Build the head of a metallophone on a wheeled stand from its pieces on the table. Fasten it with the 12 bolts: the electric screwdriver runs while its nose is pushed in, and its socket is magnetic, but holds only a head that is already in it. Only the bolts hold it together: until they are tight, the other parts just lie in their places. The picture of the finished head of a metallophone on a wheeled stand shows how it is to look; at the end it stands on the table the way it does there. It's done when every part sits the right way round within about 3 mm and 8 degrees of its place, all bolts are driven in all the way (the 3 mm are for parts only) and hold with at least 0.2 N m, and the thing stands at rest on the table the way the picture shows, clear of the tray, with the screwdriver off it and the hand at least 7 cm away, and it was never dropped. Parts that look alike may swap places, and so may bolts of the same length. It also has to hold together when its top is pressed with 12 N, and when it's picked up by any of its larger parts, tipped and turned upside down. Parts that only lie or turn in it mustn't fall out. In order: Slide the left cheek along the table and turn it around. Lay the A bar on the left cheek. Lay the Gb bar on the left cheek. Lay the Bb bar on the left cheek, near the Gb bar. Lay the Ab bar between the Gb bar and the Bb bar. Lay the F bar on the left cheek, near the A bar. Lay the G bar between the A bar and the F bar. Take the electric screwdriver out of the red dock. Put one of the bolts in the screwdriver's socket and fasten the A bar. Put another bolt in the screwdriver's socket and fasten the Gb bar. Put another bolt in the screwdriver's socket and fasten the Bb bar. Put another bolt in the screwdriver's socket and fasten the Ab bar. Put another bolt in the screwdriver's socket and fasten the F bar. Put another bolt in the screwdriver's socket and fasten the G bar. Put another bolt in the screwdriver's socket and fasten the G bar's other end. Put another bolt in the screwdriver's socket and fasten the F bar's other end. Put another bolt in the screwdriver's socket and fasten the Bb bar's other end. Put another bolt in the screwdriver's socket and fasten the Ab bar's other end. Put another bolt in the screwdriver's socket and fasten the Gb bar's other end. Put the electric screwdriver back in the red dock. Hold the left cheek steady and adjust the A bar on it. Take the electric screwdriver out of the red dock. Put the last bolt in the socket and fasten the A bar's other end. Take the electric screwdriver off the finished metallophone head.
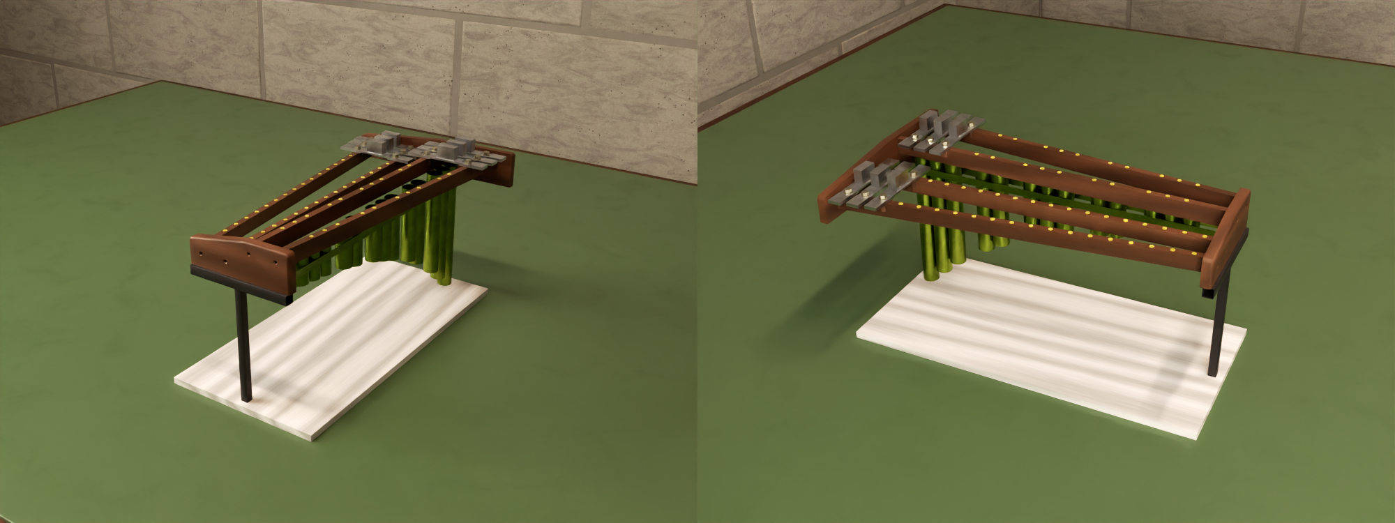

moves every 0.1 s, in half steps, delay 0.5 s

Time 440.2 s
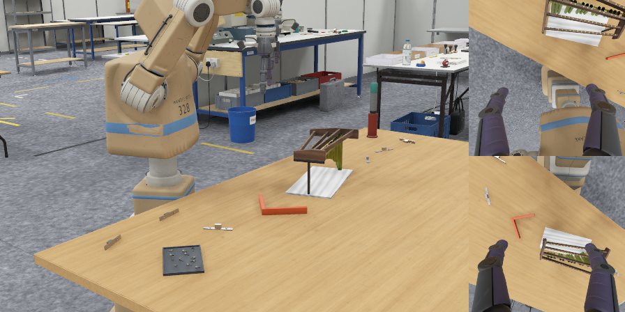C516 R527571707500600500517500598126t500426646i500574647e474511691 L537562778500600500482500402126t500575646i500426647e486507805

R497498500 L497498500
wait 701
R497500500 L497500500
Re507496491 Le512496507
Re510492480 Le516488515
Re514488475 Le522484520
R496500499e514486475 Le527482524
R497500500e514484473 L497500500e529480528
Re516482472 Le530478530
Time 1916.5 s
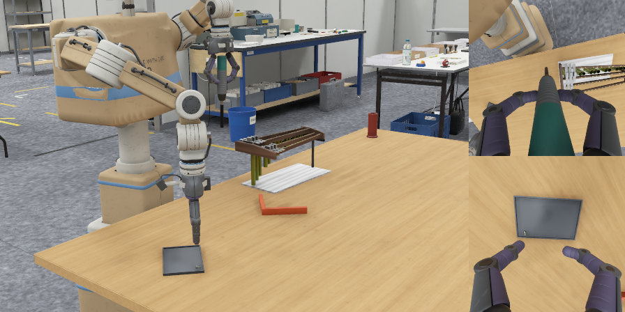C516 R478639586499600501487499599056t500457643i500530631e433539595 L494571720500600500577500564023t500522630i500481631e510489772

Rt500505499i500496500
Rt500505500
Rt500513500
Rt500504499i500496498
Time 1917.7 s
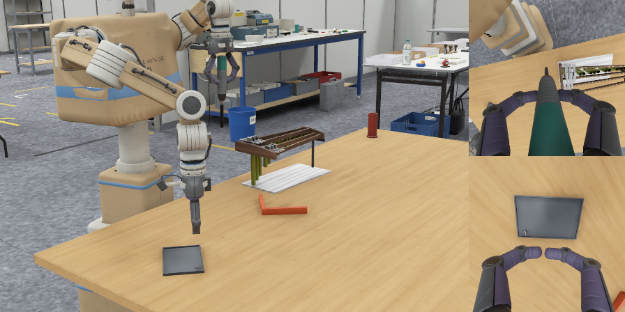C516 R478639586500600500488500599000t500488626i500501624e433539595 L494571720500600500577500564023t500522630i500481631e510489772

hold
hold
hold
hold
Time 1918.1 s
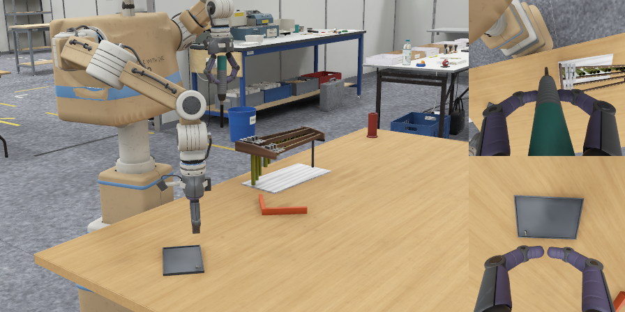C516 R478639586500600500488500599008t500487630i500512630e433539595 L494571720500600500577500564023t500522630i500481631e510489772

hold
hold
hold
hold
hold
hold
hold
hold
hold
hold
hold
hold
hold
hold
hold
Lt500488494
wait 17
B500495501
B499485503
B498480504
B499484503
hold
hold
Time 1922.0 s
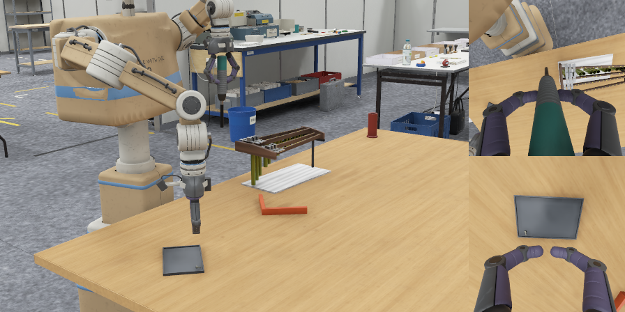C516 R478639586499600500487500599010t500487630i500513630e433539594 L493571720500600500577500564023t500522630i500482631e509489771

hold
hold
hold
hold
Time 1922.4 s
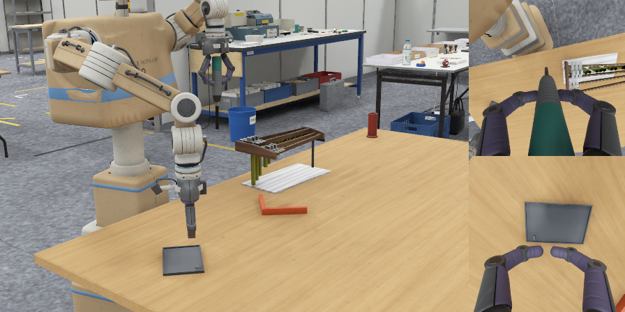C516 R475640580500600501487499599010t500487630i500513630e431539589 L490571714501600501577499564023t500522630i500481631e506489767

hold
hold
hold
hold
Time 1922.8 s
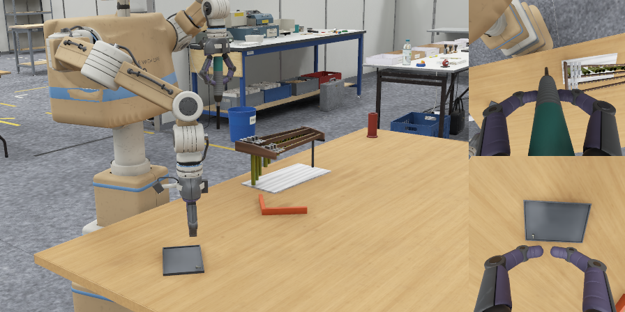C516 R476639581500600500487500599010t500487630i500513630e431539589 L490571715500600500577500564023t500522630i500482631e506489767

hold
hold
hold
hold
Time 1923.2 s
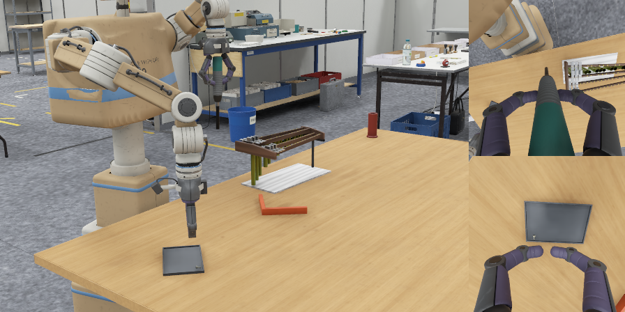C516 R476639581499600500487500599010t500487630i500513630e431539589 L490571715500600500577500564023t500522630i500482631e506489767

hold
R499500502
R506514492
R515530481500502500500
R518540473
R518544471498504499500
R513540480
R507536491
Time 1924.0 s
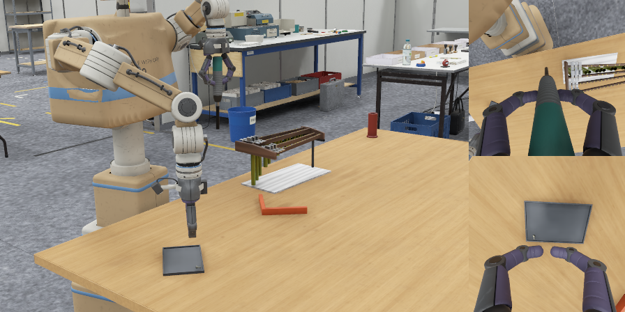C516 R476640580500600500487500599010t500487630i500513630e432540590 L490571715500600500577500564023t500522630i500482631e506489767

R501518498
hold
R498496503
hold
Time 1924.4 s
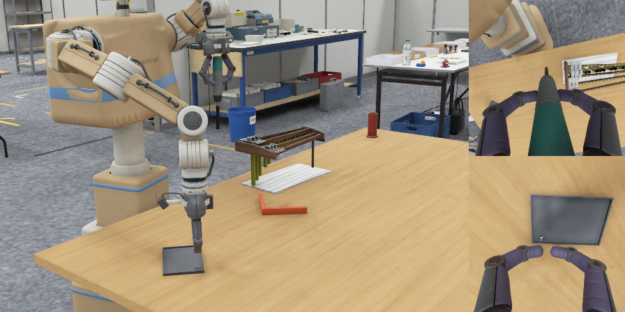C516 R480649574499600501489499599010t500487630i500513630e439549596 L490571715500600500577500564023t500522630i500482631e506489767

hold
hold
hold
hold
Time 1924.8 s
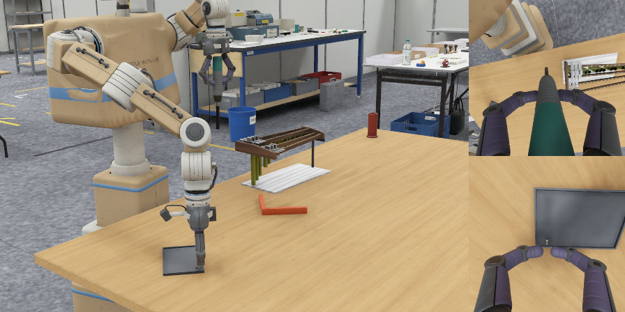C516 R481653573500600500489500599010t500487630i500513630e440552598 L490571715500600500577500564023t500522630i500482631e506489767

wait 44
R495498504t500498500i500501500
R488506503
R482514501
R486514499i500501500
R493510502500498500500
R498504503
hold
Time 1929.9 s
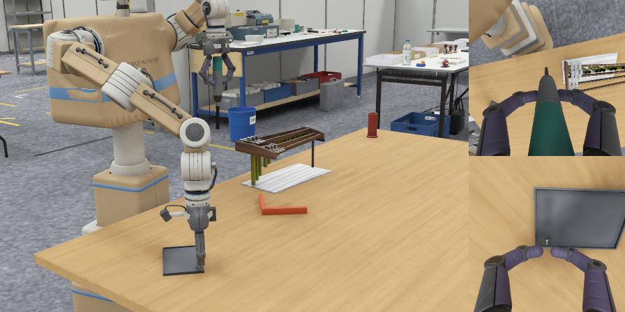C516 R480654573500600500489500599012t500485630i500514631e440553598 L490571715500600500577500564023t500522630i500482631e506489767

hold
Rt500501501i500499500
Rt500505501i500495500
hold
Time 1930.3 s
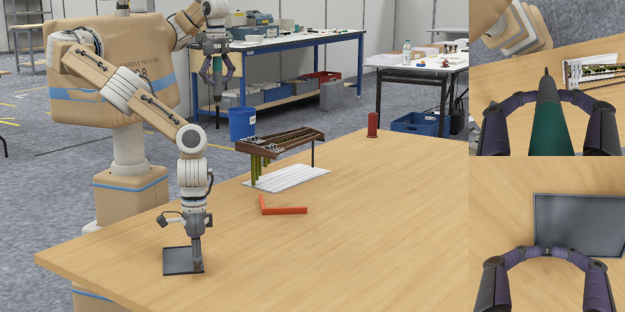C516 R479657573500600500488500599013t500485630i500514631e439555598 L490571715500600500577500564023t500522630i500482631e506489767

Rt500504500i500495500
Rt500504500i500495500
Ri500495500
Rt500501500i500498500
Rt500501498i500496497
Rt500502497i500494496
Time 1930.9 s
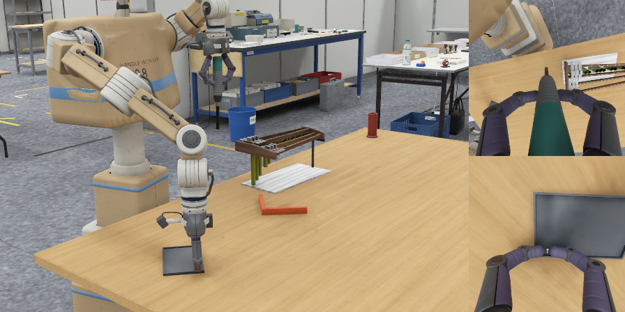C516 R479657573500600500488500599003t500490630i500510631e439555598 L490571715500600500577500564023t500522630i500482631e506489767

hold
Rt500504498
hold
hold
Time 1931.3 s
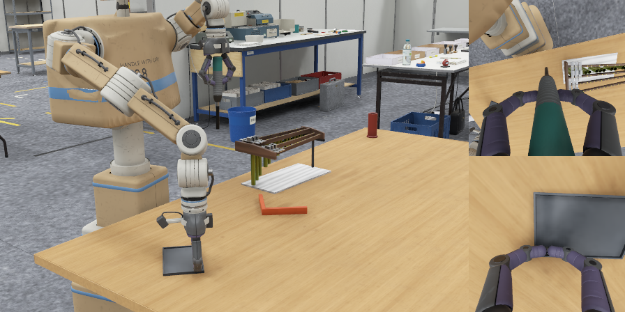C516 R479657573500600500488500599001t500491631i500508631e439555598 L490571715500600500577500564023t500522630i500482631e506489767

hold
hold
hold
R493492509
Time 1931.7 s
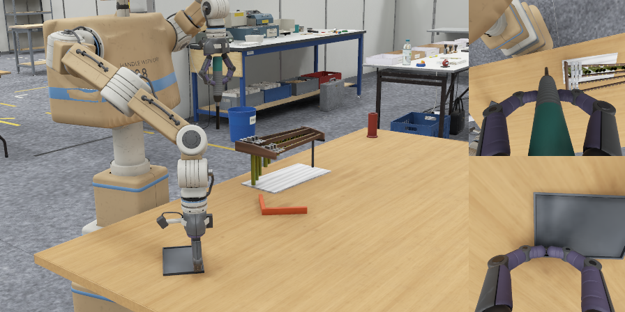C516 R479657573500600500488500599001t500490630i500508631e439555598 L490571715500600500577500564023t500522630i500482631e506489767

R487484520
R484486523
R485500519
R490508513t500502499i500497499
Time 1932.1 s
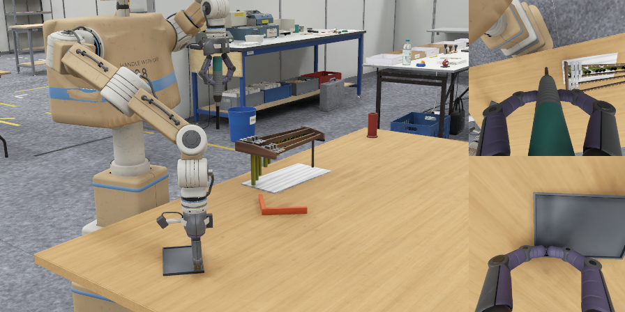C516 R479657573500600500488500599001t500490630i500508631e439555598 L490571715500600500577500564023t500522630i500482631e506489767

Rt500500499i500499500
Rt500498500i500502500
Rt500495500i500505500
Ri500506500
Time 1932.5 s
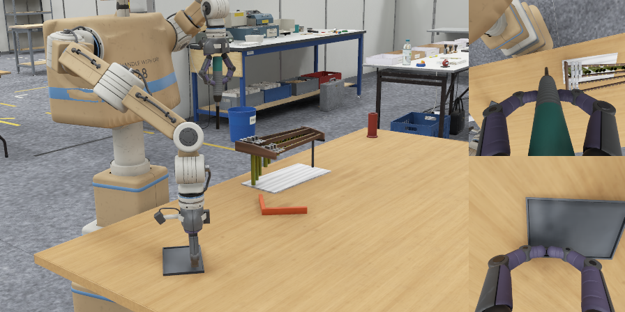C516 R476657576500600500488500599001t500490630i500508631e436552594 L490571715500600500577500564023t500522630i500482631e506489767

hold
hold
hold
hold
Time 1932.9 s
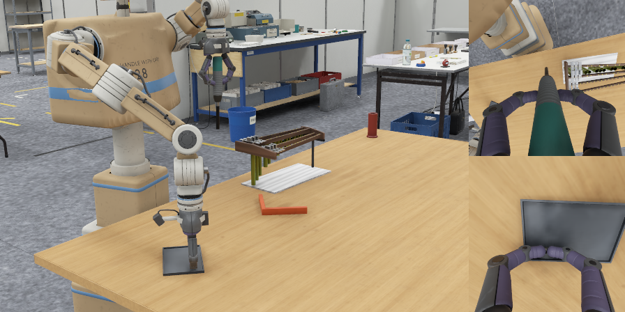C516 R476657577500600500488500599004t500488630i500509631e435553594 L490571715500600500577500564023t500522630i500482631e506489767

hold
R502488504t500501500i500499500
R505474504
R505472504
R502484504
hold
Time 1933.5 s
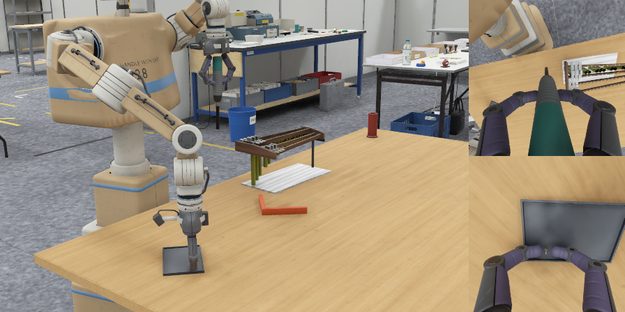C516 R476657577500600500488500599012t500485630i500514631e435553594 L490571715500600500577500564023t500522630i500482631e506489767

hold
hold
hold
hold
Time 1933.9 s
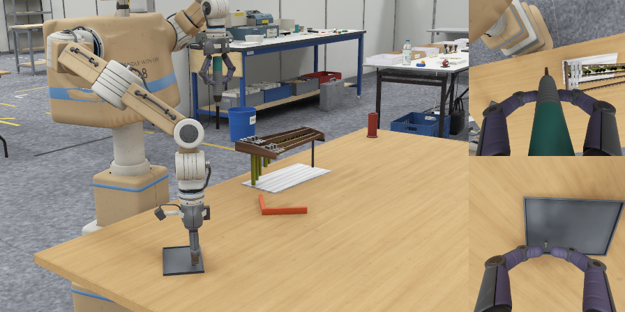C516 R477653577500600500488500599010t500486630i500513631e435550594 L490571715500600500577500564023t500522630i500482631e506489767

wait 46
R497506500498502499500
R498518499
R499520502500502500500
R499516504
R498506503
R498500503
Rt500504500i500495500
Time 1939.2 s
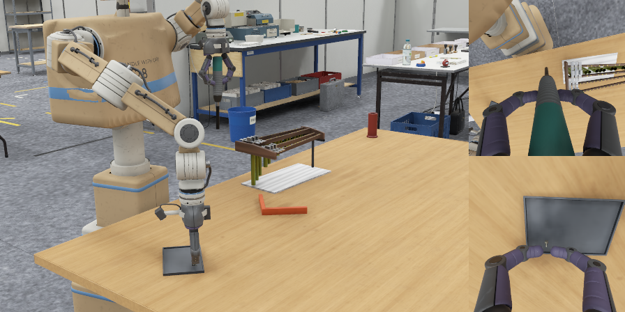C516 R477656576500600500489500599010t500486630i500513631e436552595 L490571715500600500577500564023t500522630i500482631e506489767

hold
Rt500504500i500495500
Rt500503500i500495500
Rt500503501i500496501
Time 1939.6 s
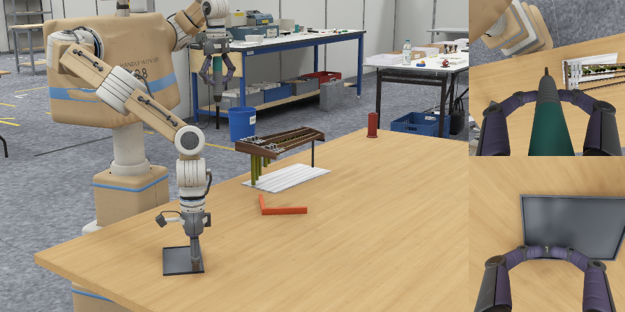C516 R478658577500600500489500599010t500487630i500513631e437554596 L490571715500600500577500564023t500522630i500482631e506489767

Rt500503501
Rt500499500i500499500
Rt500501498i500496497
Ri500495497
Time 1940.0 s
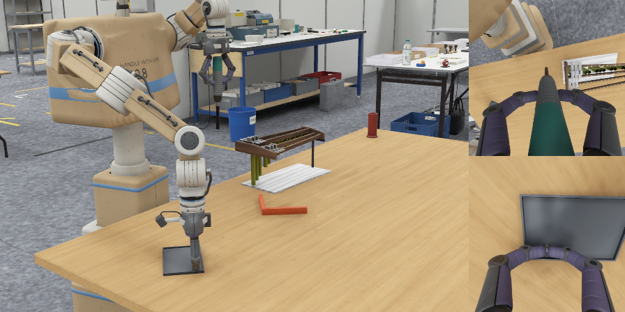C516 R478658577500600500489500599000t500491629i500507630e437554596 L490571715500600500577500564023t500522630i500482631e506489767

Rt500503498
Ri500494497
Rt500504498
Rt500505498i500493496
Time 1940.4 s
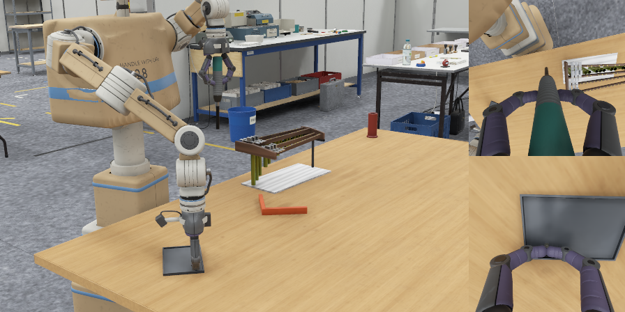C516 R478658577500600500489500599000t500492630i500506630e437554596 L490571715500600500577500564023t500522630i500482631e506489767

Ri500492496
Rt500506497i500491495
hold
Ri500490494
R496494505 L503498500
R499476512504502498500 L519510485498500499500
